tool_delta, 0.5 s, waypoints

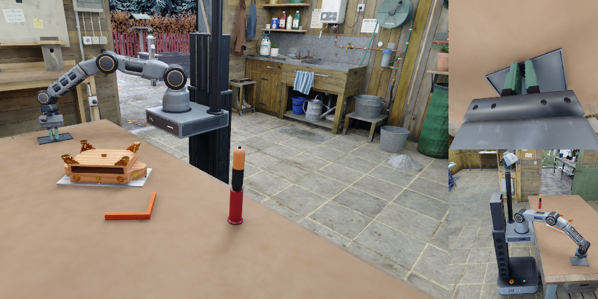R -810 527 1361, 11 97 -23, -91 0 -42, 11. Base. Camera 549, 1 39 92, 100 -3 0

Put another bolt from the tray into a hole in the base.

R497499493502466501503 B500500500
